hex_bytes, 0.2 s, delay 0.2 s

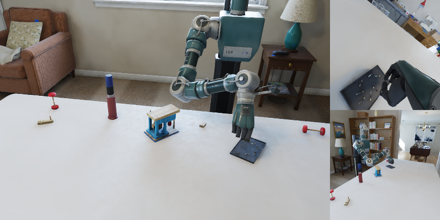R 318 603 807, 8 99 9, -24 10 -97, 0, tips 18 37 106, 19 57 108, 6 43 74, -10 40 66, -21 39 60. Base. Camera 662, 1 51 86, 100 -1 0

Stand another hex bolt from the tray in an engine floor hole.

81C8717EC8227C25E0FFF800800800800800800800800800800800800800800800800800800
